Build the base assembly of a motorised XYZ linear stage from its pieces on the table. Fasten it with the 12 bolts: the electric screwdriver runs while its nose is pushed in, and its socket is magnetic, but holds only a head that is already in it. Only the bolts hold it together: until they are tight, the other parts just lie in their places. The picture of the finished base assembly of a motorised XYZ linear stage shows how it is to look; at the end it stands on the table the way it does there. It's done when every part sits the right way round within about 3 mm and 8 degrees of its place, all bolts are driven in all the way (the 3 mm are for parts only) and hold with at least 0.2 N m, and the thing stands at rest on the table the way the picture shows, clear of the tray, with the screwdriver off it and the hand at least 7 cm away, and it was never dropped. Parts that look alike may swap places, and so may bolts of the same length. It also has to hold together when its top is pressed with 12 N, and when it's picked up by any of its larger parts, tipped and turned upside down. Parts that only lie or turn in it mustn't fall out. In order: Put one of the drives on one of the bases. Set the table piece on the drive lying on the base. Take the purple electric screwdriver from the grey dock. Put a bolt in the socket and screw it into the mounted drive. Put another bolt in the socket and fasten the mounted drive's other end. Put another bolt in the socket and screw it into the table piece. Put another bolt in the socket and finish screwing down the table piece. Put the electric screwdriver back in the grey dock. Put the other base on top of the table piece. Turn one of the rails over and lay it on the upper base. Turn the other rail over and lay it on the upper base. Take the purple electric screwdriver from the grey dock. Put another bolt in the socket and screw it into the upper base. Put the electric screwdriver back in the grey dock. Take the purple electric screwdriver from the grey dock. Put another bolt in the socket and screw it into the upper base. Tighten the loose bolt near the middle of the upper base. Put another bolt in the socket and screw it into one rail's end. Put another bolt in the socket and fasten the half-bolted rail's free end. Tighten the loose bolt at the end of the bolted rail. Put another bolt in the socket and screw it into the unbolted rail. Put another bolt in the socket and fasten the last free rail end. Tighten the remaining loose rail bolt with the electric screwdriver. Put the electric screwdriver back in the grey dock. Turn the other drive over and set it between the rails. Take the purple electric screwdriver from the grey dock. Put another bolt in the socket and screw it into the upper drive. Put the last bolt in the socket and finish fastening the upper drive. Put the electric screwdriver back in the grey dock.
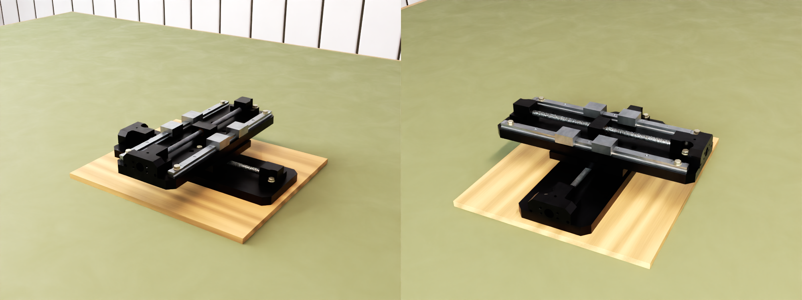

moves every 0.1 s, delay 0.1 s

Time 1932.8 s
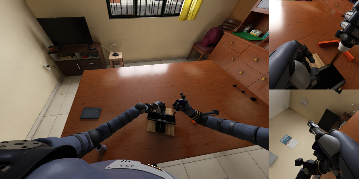C550 R556617319405475481483488598000t568595578i521533576m506529564r489526558l473535569e627578257 L555655326572561468459500409003t517466606i518440608m506456574r490460566l478461560e444628274 E509550

hold
hold
hold
hold
hold
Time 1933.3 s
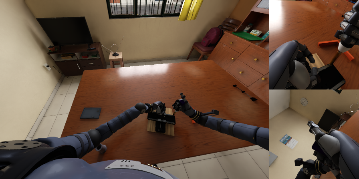C550 R556618319405475481483488598000t568595578i521533576m506529564r489526558l473535569e627578257 L555655326572561468459500409003t517466606i518440608m506456574r490460566l478461560e443628274 E509550

R500504501
hold
R501503500
hold
hold
